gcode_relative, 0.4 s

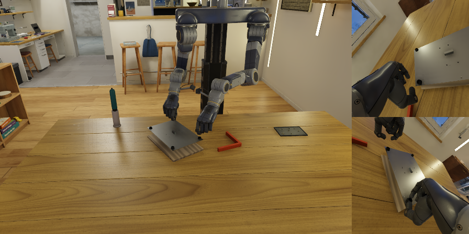R 369 -305 68, 4 -1 -100, 95 -31 4, 3, tips 18 33 107, 19 58 108, 7 43 69, -10 41 61, -21 40 55. L 573 -171 95, -1 -1 -100, -78 63 0, 14, tips 18 -26 106, 17 -68 108, 7 -44 74, -10 -40 66, -21 -39 59. Base. Camera 1568 -333 677, -90 3 -44, 4 100 -2

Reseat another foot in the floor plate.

T1 G91 G1 X0.0 Y0.0 Z0.0 A0.0 B0.0 C0.0 S0.4
T1 M100 (thumb) -1.2 -0.3 0.2
T2 G91 G1 X0.0 Y0.0 Z0.0 A0.0 B0.0 C0.0 S14.5
